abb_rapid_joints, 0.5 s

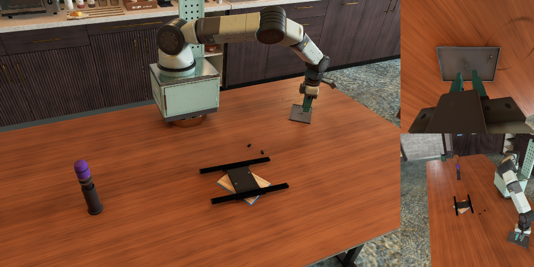R joints -50 75 40 72 -53 52 -138, 190 529 801, 0 0 -100, -86 51 0, 24. Camera 1099 -329 1505, -76 28 -59, 35 94 -1
MoveAbsJ [-49.8,74.8,40.1,72.2,-52.7,51.8,-137.9], vmax, fine, tool0;
g_MoveTo 24.0;

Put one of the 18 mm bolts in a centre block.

MoveAbsJ [-49.9,75.4,40.1,71.7,-52.9,51.6,-138.4], vmax, fine, tool0;
g_MoveTo 11.0;
